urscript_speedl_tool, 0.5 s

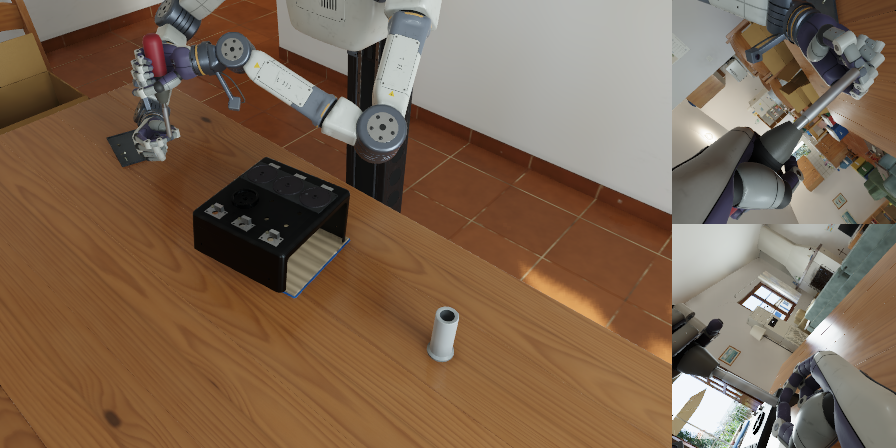R -356 692 1052, 82 -17 -55, -56 0 -83, 0, tips 18 39 106, 20 52 108, 7 45 63, -10 43 56, -22 42 51. L -406 544 1019, -78 6 -62, 60 -21 -77, 0, tips 36 -59 105, 19 -34 73, 5 -34 73, -9 -29 71, -21 -27 70. Base. Camera 1611, 0 66 75, 100 0 0

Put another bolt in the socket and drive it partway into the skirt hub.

speedl(in_tool([0.000, 0.000, 0.000, 0.00, 0.00, 0.00]), a=5) # right
rq_move(255) # right
set_thumb([0.002, 0.000, 0.000]) # right
set_index([0.000, 0.000, 0.000]) # right
set_middle([0.000, 0.000, 0.000]) # right
set_ring([0.000, 0.000, 0.000]) # right
set_little([0.000, 0.000, 0.000]) # right
speedl(in_tool([-0.001, -0.003, 0.002, 0.00, 0.00, 0.00]), a=5) # left
rq_move(255) # left
set_thumb([0.002, 0.000, 0.000]) # left
set_index([0.000, 0.000, 0.000]) # left
set_middle([0.000, 0.000, 0.000]) # left
set_ring([0.000, 0.000, 0.000]) # left
set_little([0.000, 0.000, 0.000]) # left
set_base([0.000, 0.000, 0.000])
